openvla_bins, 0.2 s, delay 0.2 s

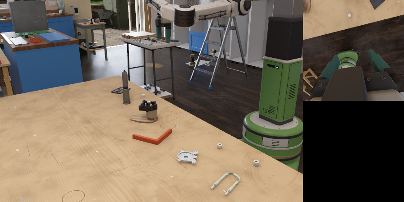R 73 -373 1812, 4 93 35, -47 -30 83, 94. Base. Camera 645, -4 -93 -36

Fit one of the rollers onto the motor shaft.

110 161 134 130 146 135 146 128 128 128
